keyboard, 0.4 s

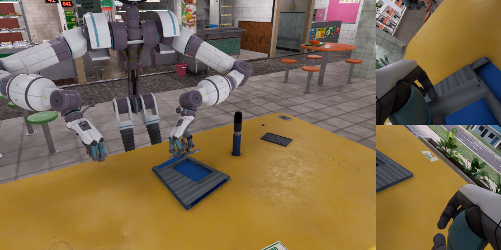R -368 528 852, 0 100 0, 71 0 -70, 2, tips 24 42 133, 27 75 135, 9 54 93. L -29 604 1003, 26 94 -23, 64 1 77, 19, tips 25 -31 134, 25 -85 135, 9 -56 79. Base. Camera 1458, -1 42 91, 100 3 0

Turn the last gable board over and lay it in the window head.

R> x1 L> a24 f10 w14 i6 e14 l4 x15
